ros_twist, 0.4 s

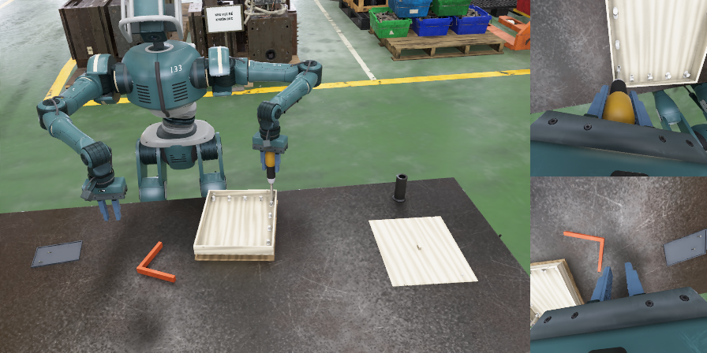R 592 -124 205, 0 -1 -100, -3 -100 1, 24. L 351 364 180, 2 -1 -100, -41 -91 1, 36. Base. Camera 1708 281 1035, -84 4 -55, 7 100 -4

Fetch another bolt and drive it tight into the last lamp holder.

right_twist: {linear: {x: 0.000, y: 0.000, z: 0.000}, angular: {x: 0.00, y: 0.00, z: 0.00}}
right_gripper: {position: 0.024}
left_twist: {linear: {x: -0.001, y: -0.005, z: 0.000}, angular: {x: 0.00, y: 0.00, z: 0.00}}
left_gripper: {position: 0.000}
cmd_vel: {linear: {x: 0.000, y: 0.000}, angular: {z: 0.000}}
